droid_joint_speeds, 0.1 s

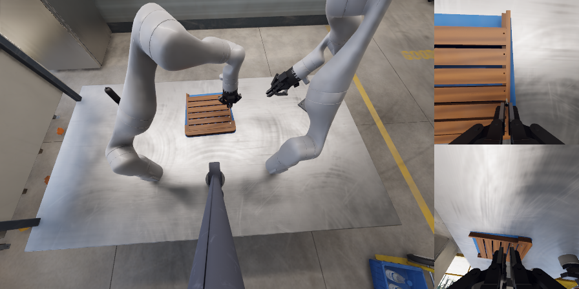R joints 6 30 43 112 -47 77 -18, 420 -324 178, -1 55 -83, -98 -15 -9, 10. L joints 57 43 12 82 -14 54 -43, 407 -107 106, -1 -6 -100, 5 -100 6, 5. Camera -104 -3 800, 36 -2 -93, -6 -100 0

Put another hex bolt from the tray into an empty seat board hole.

[-0.20, 0.20, 0.07, -0.21, 0.17, -0.21, 0.45, 0.88, 0.02, 0.14, 0.02, -0.04, 0.01, -0.01, -0.06, 1.00]
